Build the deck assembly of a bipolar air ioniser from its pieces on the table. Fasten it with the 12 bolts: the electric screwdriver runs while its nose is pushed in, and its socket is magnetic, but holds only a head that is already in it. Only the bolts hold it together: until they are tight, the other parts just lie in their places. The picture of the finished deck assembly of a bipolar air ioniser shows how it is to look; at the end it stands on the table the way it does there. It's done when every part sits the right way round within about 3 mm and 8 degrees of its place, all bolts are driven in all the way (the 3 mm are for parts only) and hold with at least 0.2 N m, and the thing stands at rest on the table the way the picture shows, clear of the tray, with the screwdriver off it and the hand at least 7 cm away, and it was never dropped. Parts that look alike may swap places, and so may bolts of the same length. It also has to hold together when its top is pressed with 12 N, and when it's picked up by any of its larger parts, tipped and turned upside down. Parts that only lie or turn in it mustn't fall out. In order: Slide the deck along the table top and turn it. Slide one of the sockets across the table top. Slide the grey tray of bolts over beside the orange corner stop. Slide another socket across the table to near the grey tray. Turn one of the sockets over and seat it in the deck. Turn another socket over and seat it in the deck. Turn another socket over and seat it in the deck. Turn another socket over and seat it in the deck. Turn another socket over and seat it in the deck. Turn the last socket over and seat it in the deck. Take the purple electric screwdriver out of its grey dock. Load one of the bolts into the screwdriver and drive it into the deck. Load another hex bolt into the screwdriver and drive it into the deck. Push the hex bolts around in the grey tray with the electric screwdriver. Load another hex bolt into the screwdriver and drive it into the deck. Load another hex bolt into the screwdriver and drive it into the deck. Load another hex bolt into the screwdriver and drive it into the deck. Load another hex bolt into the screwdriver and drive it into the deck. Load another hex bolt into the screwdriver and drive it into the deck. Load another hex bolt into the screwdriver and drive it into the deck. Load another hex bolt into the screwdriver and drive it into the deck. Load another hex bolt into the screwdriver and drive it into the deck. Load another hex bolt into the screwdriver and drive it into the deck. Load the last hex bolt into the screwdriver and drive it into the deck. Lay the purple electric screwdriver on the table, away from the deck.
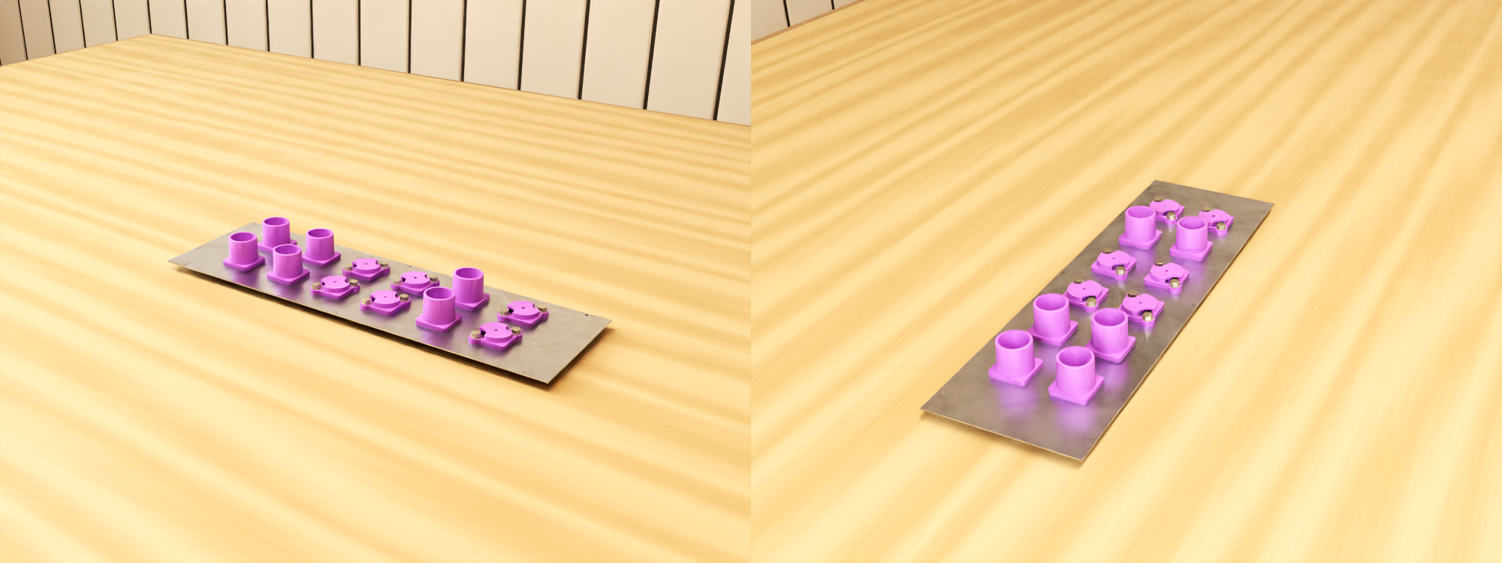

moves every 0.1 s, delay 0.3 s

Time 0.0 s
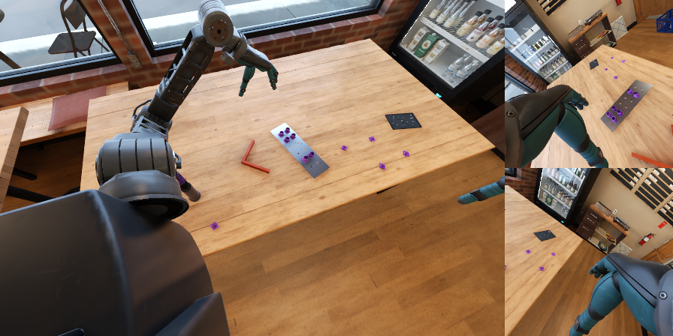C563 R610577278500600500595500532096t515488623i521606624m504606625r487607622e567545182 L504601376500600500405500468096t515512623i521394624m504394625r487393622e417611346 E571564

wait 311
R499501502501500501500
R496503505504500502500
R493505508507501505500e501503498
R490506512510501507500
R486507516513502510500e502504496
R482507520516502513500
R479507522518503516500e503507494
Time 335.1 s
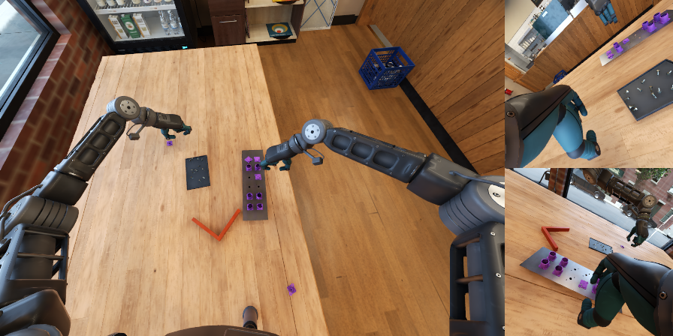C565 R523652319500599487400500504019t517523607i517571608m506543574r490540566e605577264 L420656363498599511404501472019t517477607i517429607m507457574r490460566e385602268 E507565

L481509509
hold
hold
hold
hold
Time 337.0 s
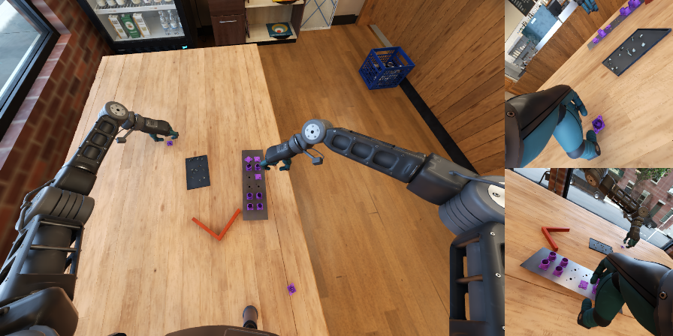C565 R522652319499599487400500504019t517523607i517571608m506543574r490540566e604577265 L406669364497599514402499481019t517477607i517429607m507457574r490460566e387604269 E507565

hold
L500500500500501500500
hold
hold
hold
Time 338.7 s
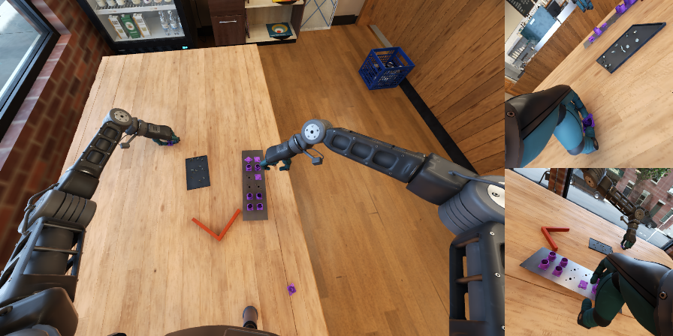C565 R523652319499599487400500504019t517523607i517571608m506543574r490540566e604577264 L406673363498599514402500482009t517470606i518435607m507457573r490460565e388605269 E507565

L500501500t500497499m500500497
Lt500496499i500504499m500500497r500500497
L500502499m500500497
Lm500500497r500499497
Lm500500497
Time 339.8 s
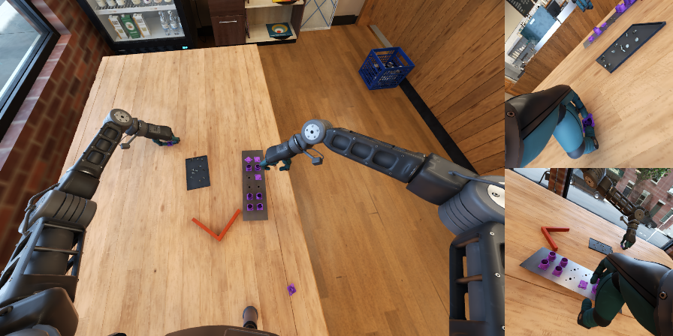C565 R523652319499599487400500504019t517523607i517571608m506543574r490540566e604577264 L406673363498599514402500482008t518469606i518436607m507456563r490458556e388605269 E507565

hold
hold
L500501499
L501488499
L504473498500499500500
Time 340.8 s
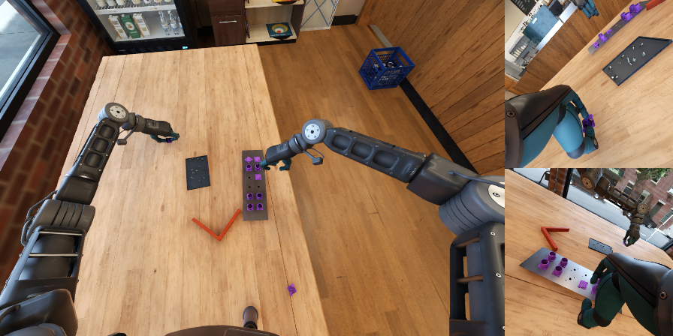C565 R522651319499599487400500504019t517523607i517571608m506543574r490540566e605577264 L413662360497599512402500478009t517469606i518437608m507455563r490457556e386610263 E507565

L547495479498493498500
L546494479498493499500
L546494478498493499500
L546495479498493498500
L546496480498493498500
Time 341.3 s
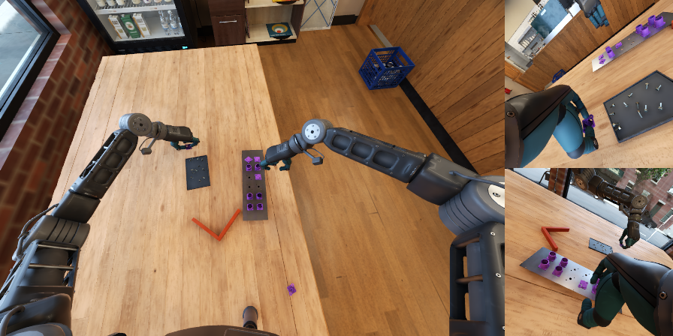C565 R523651319499599487400500504019t517523607i517571608m506543574r490540566e605577264 L439659348497600508406500465009t517469606i518437608m507455563r490457556e382614255 E507565

L547496480498493498500
L547496479498493498500
L546497478498493499500
L546496478498493499500
L547494479498493499500
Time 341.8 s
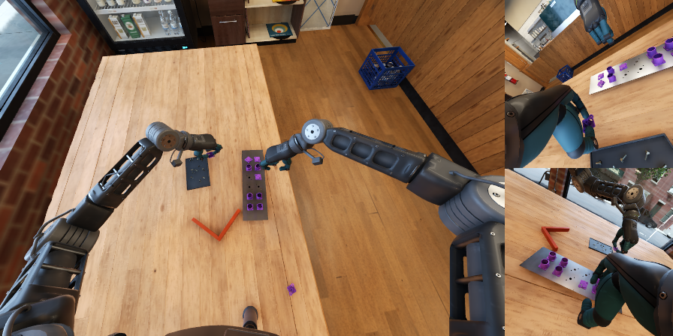C565 R523651319500599487400500504019t517523607i517571608m506543574r490540566e605577264 L464656336499600505412501453009t517469606i518437608m507455563r490457556e387619255 E507565

L547494481498493499500
L543494483498493499500i501505498
L536495486498494499500
L522497491
hold
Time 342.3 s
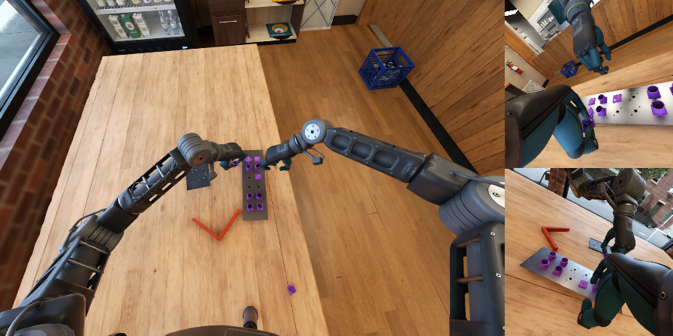C565 R523651319500599487400500504019t517523607i517571608m506543574r490540566e605577264 L489654325500600501419500441009t517469606i518437608m507455563r490457556e399626258 E507565

hold
L499500500
hold
hold
B500499503
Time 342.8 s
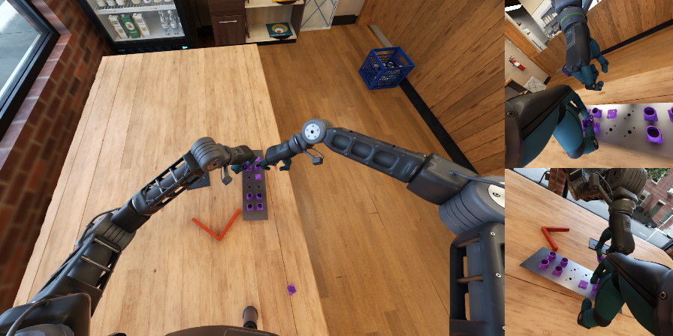C565 R523651319499599487400500504019t517523607i517571608m506543574r490540566e605577264 L494653322500600500421500439009t517469606i518437608m507455563r490457556e403628259 E507565

B501498514
B501497531
L499500501 B501495547
Lt501496499 B501494558
B501493565
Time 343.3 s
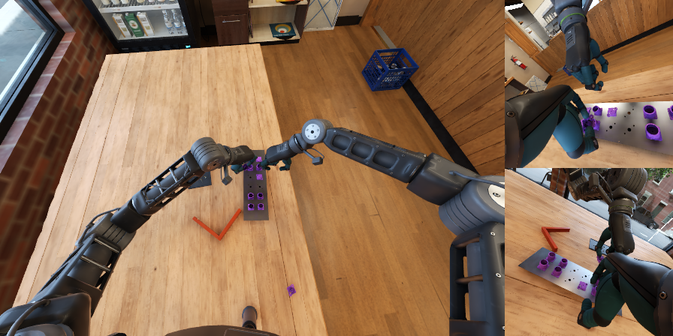C565 R518650320500599487400500500019t517523607i517571608m506543574r490540566e601575268 L490651322501600500422500437009t517469606i518437608m507455563r490457556e400626256 E507565

B501492567
B501492565
B500493558
B500495547
B500497532
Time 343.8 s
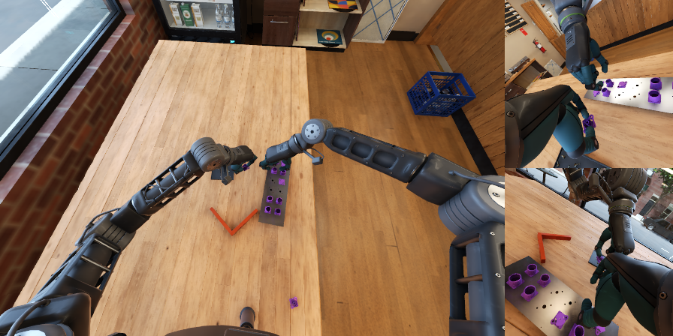C565 R514650322501599487400500495019t517523607i517571608m506543574r490540566e602576272 L485651322501600500426500433009t518470607i518437608m507455563r490457556e400626253 E507565

B500499515
hold
hold
hold
Li500504498
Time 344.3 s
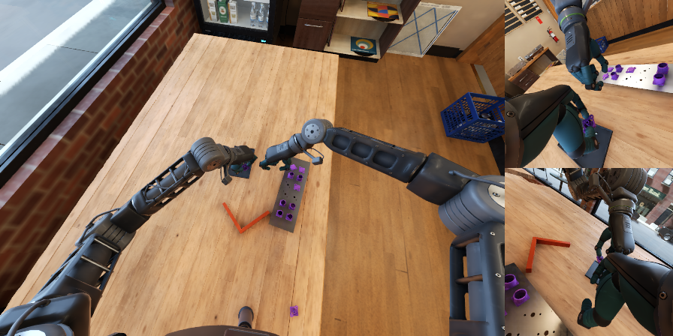C565 R522651319500599487400500504019t517523607i517571608m506543574r490540566e604576265 L494652323501600500420500440009t518470607i518437608m507455563r490457556e402627260 E507565

hold
hold
hold
hold
hold
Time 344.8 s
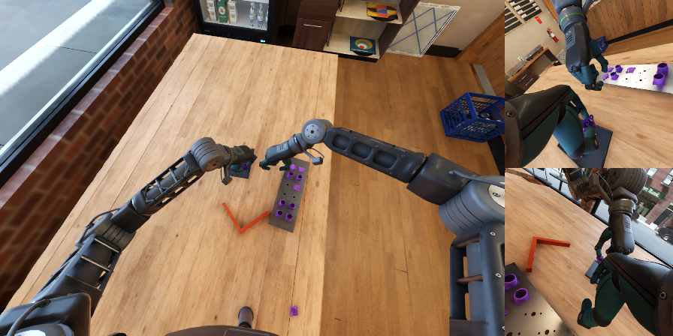C565 R522651319499599487400500504019t517523607i517571608m506543574r490540566e604576265 L494652323500600500420500440009t518470607i518438608m507455563r490457556e402627260 E507565

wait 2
Lt500495497
hold
R501499500500503500500 L500497500
R504497499500510500500 L500491500
R508496499501516499500 L501484501
R509495499501518498500 L501478501
R509494499501518498500 L502475501
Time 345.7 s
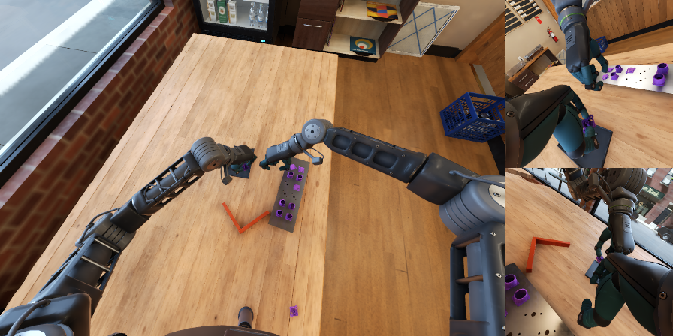C565 R522650319499599488400500508019t517523607i517571608m506543574r490540566e605575264 L493651323500600500420500440009t518470607i518437608m507455563r490457556e402627260 E507565

R508494499501519499500e512480491 L501477501500500499500
R508495499501519499500 L502481501500500497500
R508495499501518499500 L503487500499499494500
R507495499501518499500 L504492500499499491500t500495498
R508494499501518499500 L504494500499499490500
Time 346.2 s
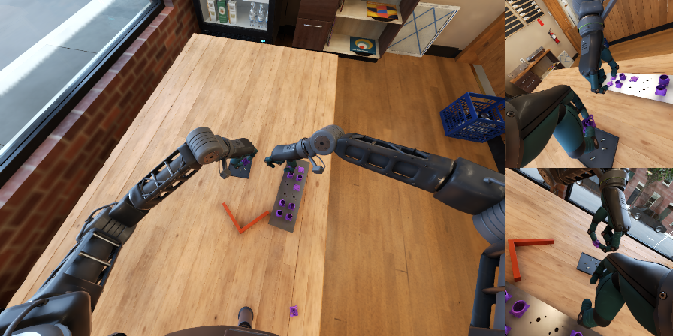C565 R527648319498599490409502541019t517523607i517571608m506543574r490540566e612566258 L494640323502600500420501440009t518470607i518437608m507455563r490457556e403624264 E507565

R508495498500518499500 L504496500498499490500
R508495498500519499500e505490493 L504497501498499490500
R508495498501519499500 L504498501499499491500
R508495498501519498500 L504497500499499491500
R508494499501518499500 L504497500499499490500
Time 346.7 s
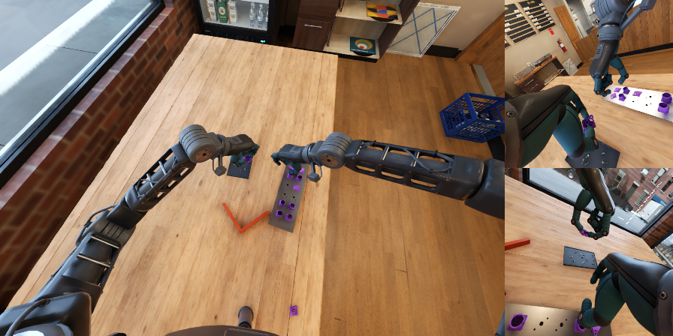C565 R533649320497600492428503569019t517523607i517571608m506543574r490540566e617562256 L499640325518598497423513438009t518470607i518437608m507455563r490457556e404631262 E507565

R507494500501518499500 L504498501499499490500
R508495499500519499500 L505498500499500490500
R508495498500519499500 L505498501499500490500
R508495499501519498500e501499499 L505498501499499490500
R508494499501518498500 L505498501499499490500
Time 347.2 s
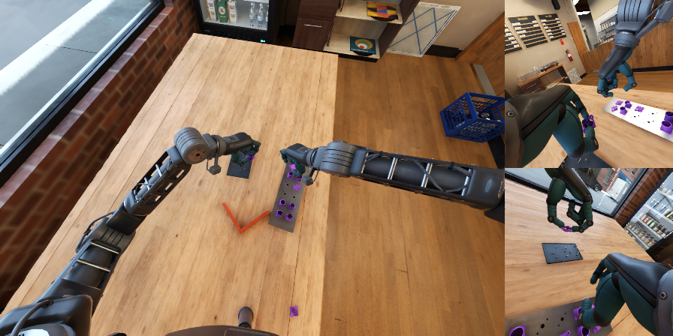C565 R535642318497600495456503590019t517523607i517571608m506543574r490540566e618557251 L500634323536593496427525436009t518470607i518437608m507455563r490457556e401630256 E507565

R507494499501518499500 L504499500499499491500
R507495499500518500500 L504499500498499491500
R507495499499518501500 L504499500498499490500
R506494500498518503500e499498501 L504498501499499490500
R506494500497517505500 L504499501499499490500
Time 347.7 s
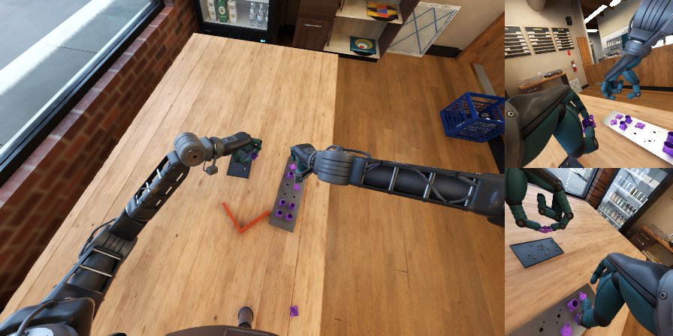C565 R540638317497600498490502599019t517523607i517571608m506543574r490540566e619557251 L503632324552585494433536435009t518470607i518437608m507455563r490457556e402633251 E507565

R505495501496516508500 L505499501499499490500
R504495502496515510500 L505500501499499490500
R503495503496513511500 L505500501499499491500
R502495503495512512500 L504500501499499491500
R502495503495511514500 L504499501499499490500
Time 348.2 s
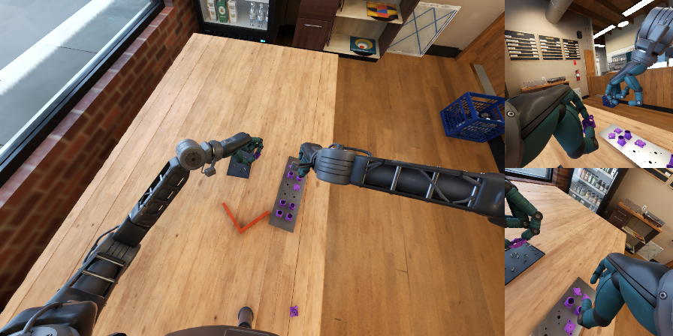C565 R542635317486599495521508597019t517523607i517571608m506543574r490540566e620558250 L506631324567574493442546433009t518470607i518437608m507455563r490457556e404636247 E507565

R501496503495509515500e508503491 L505499501498500490500
R500497502495508516500 L506499500498500490500e511505491
R499497503495507516500 L505499500499499490500
R499498502495507516500 L505501500499499491500
R498496503496506517500 L504499500499499491500
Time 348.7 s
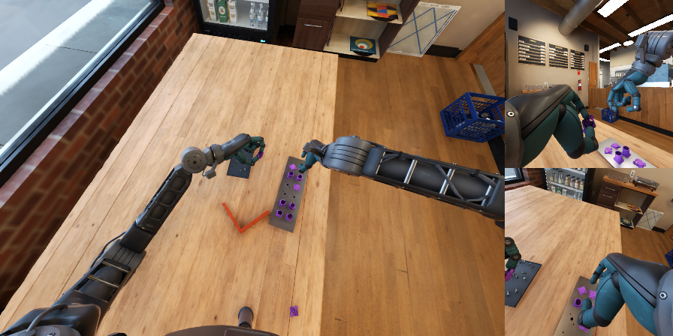C565 R542632318460591492537524590019t517523607i517571608m506543574r490540566e624561245 L509630325579560492452554431009t518470607i518437608m507455563r490457556e409639242 E507565

R498497504496506517500e506505491 L505499500499499490500
R499497503495506517500 L506499500499499490500
R498497502495506517500 L506499500499499490500
R498498502495506517500 L506499500498499491500
R497498502496505517500 L506499500498499491500
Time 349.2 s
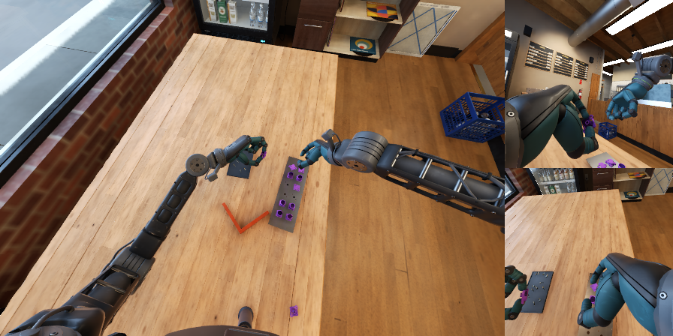C565 R540631320433574491537543582019t517523607i517571608m506543574r490540566e627565240 L512630325589545492464560429009t518470607i518437608m507455563r490457556e415644237 E507565

R497498502496505517500 L505499500499499490500e511502495
R498498502495506517500 L505500500499499490500e506501497
R497498502495506517500 L506500501499499490500e506501499
R497499502496506517500 L506500501499499490500e508502498
R496499503496506517500 L505499500499500491500e509502498
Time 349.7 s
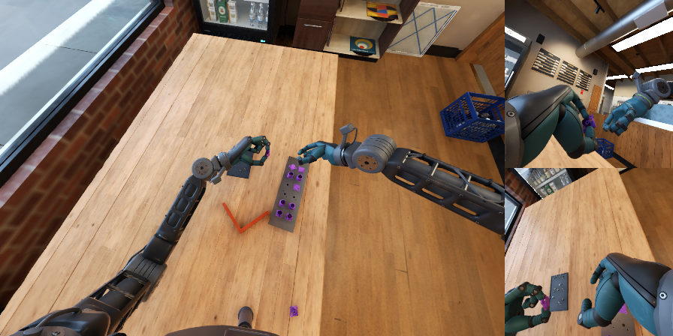C565 R538628321411545495527562573019t517523607i517571608m506543574r490540566e630570236 L516628325596526493477563426009t518470607i518437608m507455563r490457556e422646234 E507565

R493499502495506517500 L505499500499500491500e510502497
R488499502496505516500 L505499500498499490500e510501497
R481499503497504513500 L505500500498499490500
R476500502497503509500 L505500500499499491500e518502495
R476501501 L506500501499499491500
